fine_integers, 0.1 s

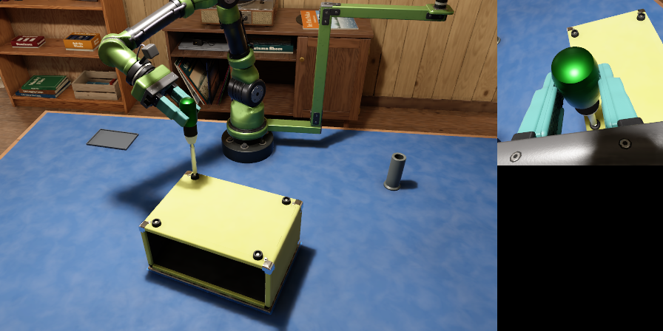R 345 -83 328, 29 79 -53, 94 -34 0, 37. Camera 1140 166 814, -78 -11 -61, -13 99 -1
34478,-8306,32825,-19279,-13498,-10654,3697

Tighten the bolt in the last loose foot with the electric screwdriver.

34492,-8416,32173,-19266,-13477,-10668,23
